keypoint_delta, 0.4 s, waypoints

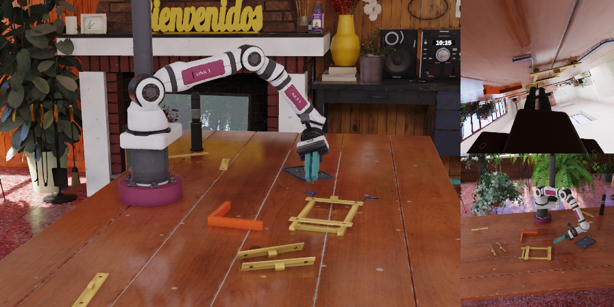R 209 453 1661, -13 43 -89, 90 -33 -29, 6. Camera 514, 0 23 97, 100 1 0

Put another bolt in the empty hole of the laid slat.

R493523468513471484509487495
